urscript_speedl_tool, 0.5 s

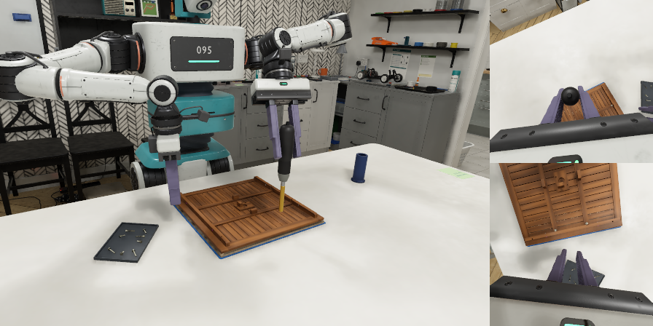R -159 371 741, 5 100 2, 20 1 -98, 25. L 102 237 708, 12 88 -47, -97 0 -24, 34. Base. Camera 457, 1 35 94, 100 -3 0

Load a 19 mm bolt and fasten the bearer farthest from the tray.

speedl(in_tool([-0.043, 0.006, 0.002, 0.01, 0.03, 1.38]), a=5) # right
rq_move(226) # right
speedl(in_tool([0.000, 0.000, 0.000, 0.00, 0.00, 0.00]), a=5) # left
rq_move(254) # left
set_base([0.000, 0.000, 0.000])
